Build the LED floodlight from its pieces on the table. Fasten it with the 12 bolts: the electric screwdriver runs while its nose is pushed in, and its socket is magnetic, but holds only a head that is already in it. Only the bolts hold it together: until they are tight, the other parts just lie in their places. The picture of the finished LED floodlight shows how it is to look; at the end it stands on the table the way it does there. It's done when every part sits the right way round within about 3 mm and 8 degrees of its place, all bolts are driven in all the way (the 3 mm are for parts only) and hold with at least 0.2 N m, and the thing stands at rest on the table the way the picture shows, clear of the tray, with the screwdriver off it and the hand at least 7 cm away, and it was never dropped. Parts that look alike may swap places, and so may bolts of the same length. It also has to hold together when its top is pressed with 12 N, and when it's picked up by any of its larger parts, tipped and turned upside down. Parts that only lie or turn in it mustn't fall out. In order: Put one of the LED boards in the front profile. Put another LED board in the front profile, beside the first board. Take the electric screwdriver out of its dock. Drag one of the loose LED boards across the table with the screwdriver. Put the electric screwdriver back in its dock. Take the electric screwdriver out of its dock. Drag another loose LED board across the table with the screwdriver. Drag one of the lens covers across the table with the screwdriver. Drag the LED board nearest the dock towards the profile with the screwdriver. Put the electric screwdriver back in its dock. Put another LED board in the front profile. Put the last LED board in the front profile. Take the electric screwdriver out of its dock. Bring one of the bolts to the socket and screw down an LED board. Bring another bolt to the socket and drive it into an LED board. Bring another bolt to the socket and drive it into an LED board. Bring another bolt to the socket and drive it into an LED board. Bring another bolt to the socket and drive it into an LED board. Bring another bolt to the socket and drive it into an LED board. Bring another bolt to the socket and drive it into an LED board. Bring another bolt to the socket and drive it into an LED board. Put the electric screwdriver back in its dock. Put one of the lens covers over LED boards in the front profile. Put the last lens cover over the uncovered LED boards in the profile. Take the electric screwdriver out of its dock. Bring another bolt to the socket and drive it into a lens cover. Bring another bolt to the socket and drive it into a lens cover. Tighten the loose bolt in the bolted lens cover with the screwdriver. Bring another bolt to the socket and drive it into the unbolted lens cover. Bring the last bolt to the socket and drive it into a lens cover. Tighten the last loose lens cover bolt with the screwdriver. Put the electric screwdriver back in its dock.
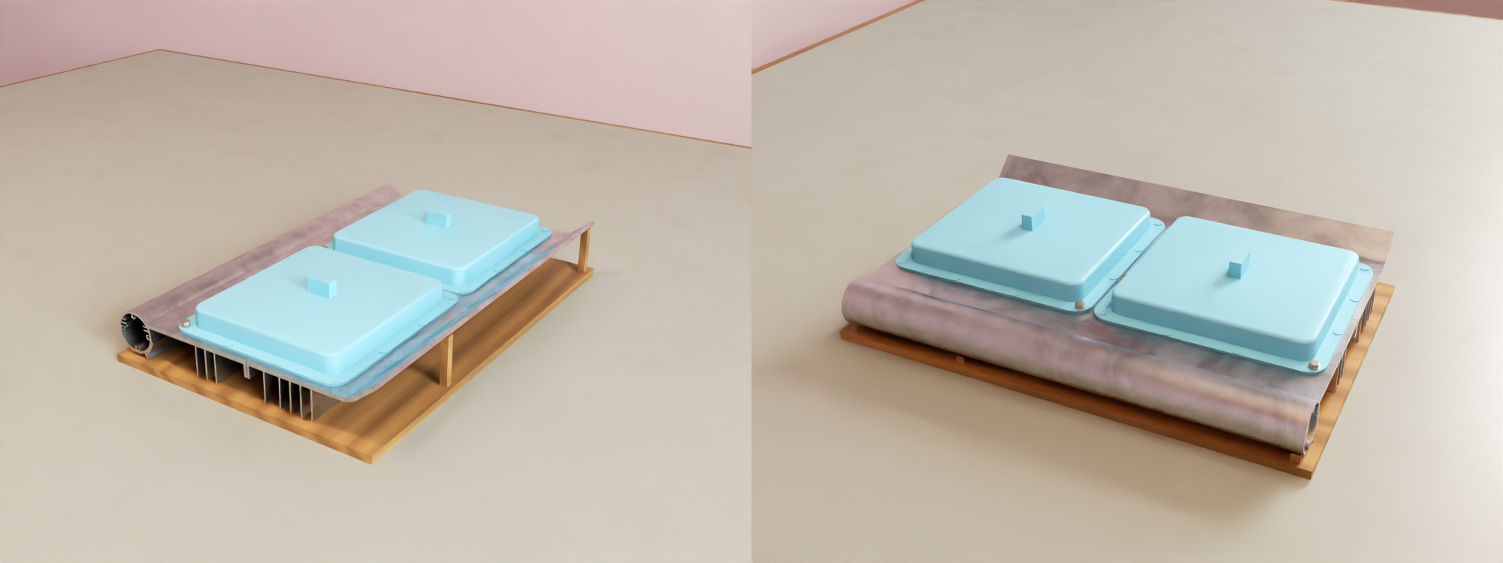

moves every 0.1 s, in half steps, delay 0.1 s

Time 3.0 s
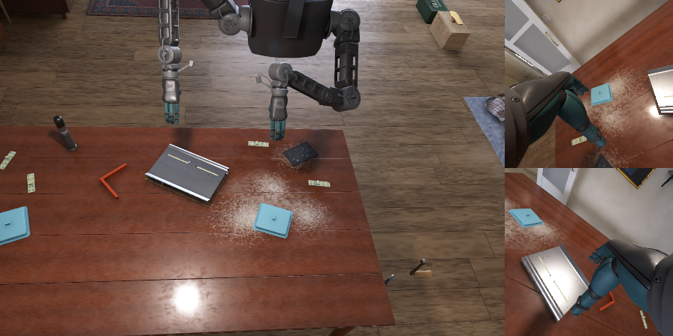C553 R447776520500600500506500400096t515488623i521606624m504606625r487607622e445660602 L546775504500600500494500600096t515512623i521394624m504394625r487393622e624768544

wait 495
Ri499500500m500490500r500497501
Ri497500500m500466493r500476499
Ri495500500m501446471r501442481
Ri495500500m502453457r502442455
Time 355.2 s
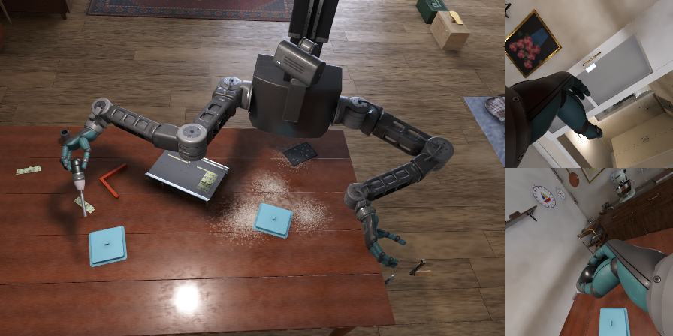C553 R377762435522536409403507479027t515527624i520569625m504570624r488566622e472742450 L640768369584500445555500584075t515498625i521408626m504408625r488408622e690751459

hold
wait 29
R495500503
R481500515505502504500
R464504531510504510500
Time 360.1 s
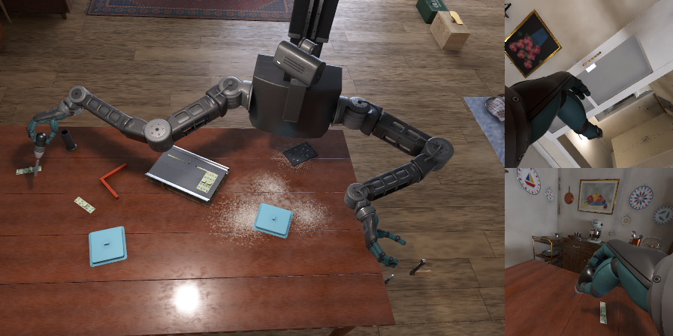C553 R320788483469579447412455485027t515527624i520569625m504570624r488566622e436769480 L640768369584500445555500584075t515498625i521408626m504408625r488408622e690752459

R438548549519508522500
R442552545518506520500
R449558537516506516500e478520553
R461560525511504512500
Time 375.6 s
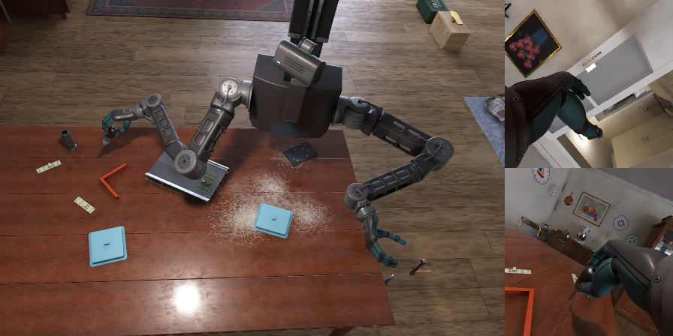C553 R377810516447579470422441481027t516527624i520569625m505570624r488566622e467791463 L640768369584500445555500584075t515498625i521408626m504408625r488408622e690751459

Rm500489496
hold
hold
hold
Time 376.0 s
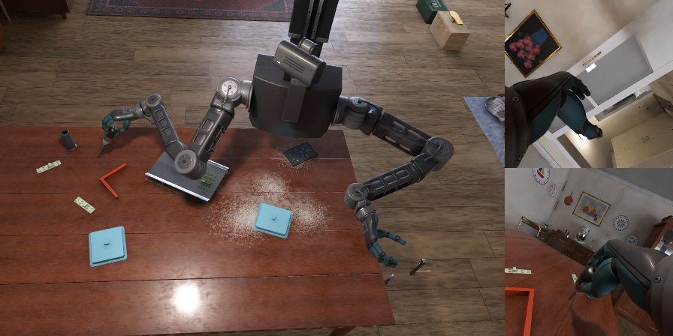C553 R377810516447579470422441481027t515527624i520569625m504570624r488566622e467791463 L640768369584500445555500584075t515498625i521408626m504408625r488408622e690751459

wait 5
Ri500476491
hold
hold
hold
hold
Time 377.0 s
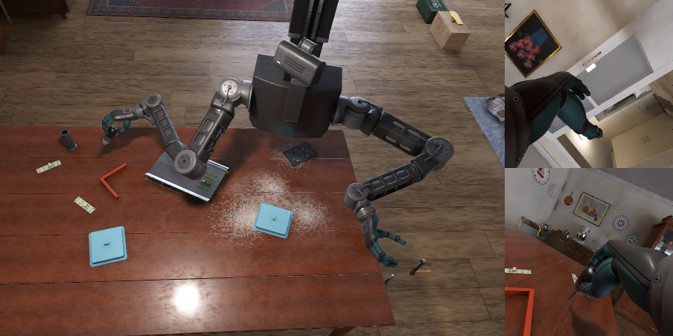C553 R377810516447579470422441481027t515527624i520569625m504570624r488566622e467791463 L640768369584500445555500584075t515498625i521408626m504408625r488408622e690751459

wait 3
R493498499
R475498495500502500500
R452498492500506500500
R431498485501508497500e480482502
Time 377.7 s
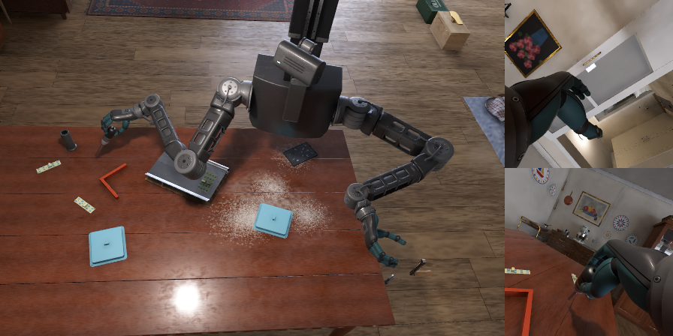C553 R375811516447579471422441481027t515527624i520569625m504570624r488566622e466791463 L640768369584500445555500584075t515498625i521408626m504408625r488408622e690751459

R418496483501510497500
R412496480501510497500
R411496478503510496500e470482507
R408498477504510498500
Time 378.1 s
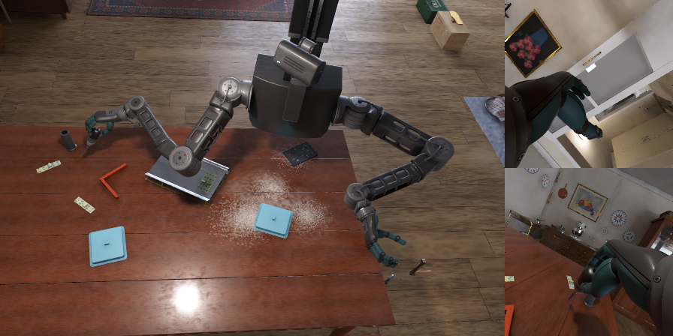C553 R359811512447581474419443486027t515527624i520569625m504570624r488566622e461788465 L640768369584500445555500584075t515498625i521408626m504408625r488408622e690751459

R408498477502512499500e466478514
R408498477501512497500
R411498478501510497500
R413498479502510499500
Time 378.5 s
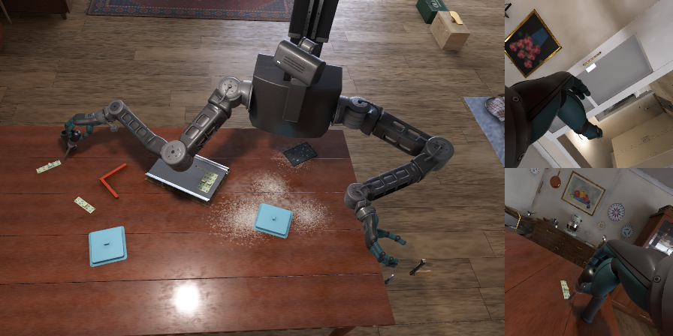C553 R339811508448583479417445492027t515527624i520569625m504570624r488566622e453783468 L640768369584500445555500584075t515498625i521408626m504408625r488408622e690751459

R422498483502510499500e462476523
R438498486502508499500
R459498491
R482498496
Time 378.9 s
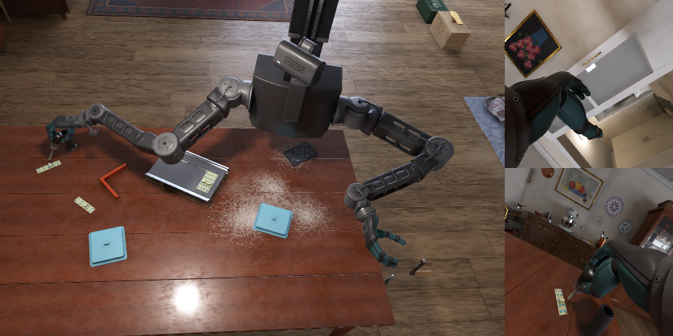C553 R322811504448584484415447497027t515527624i520569625m504570624r488566622e446779473 L640768369584500445555500584075t515498625i521408626m504408625r488408622e690751459

hold
hold
Rt504533486
hold
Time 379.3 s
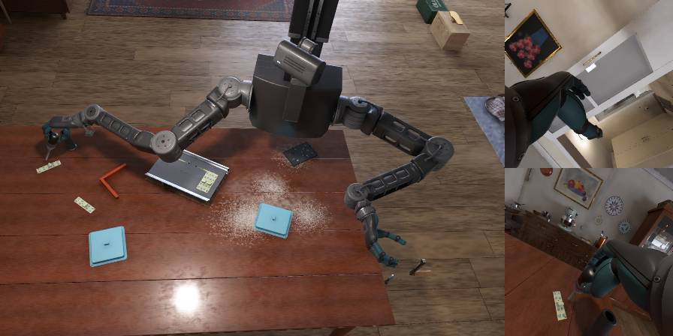C553 R320811503448584484415447497027t515527624i520568625m504570624r488566622e444778474 L640768369584500445555500584075t515498625i521408626m504408625r488408622e690751459

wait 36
Rm501488495
R501508502
R501518502498502501500
R501522502m501489496
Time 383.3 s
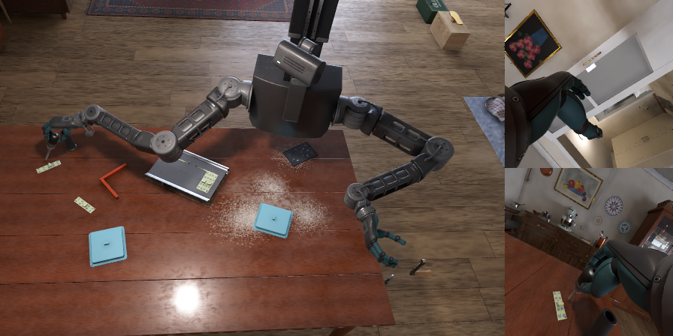C553 R320812504448584484415447497027t515527624i520568625m504570624r488566622e445780474 L640768369584500445555500584075t515498625i521408626m504408625r488408622e690751459

R499518498
R502510495
R504502491
R509498486
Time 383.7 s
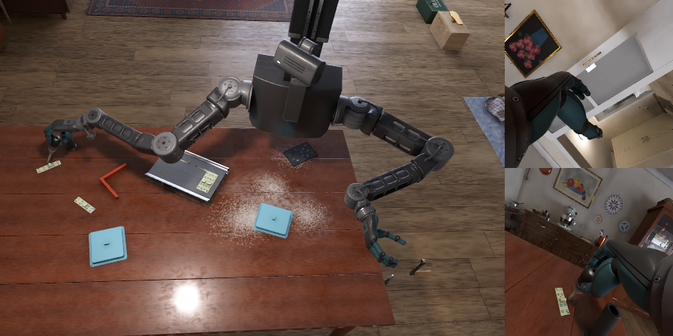C553 R321816503448584484415447498027t515527624i521568625m504570624r488566622e446781474 L640768369584500445555500584075t515498625i521408626m504408625r488408622e690751459

R511498483
R514498479
R515498478
R518498474e518492479
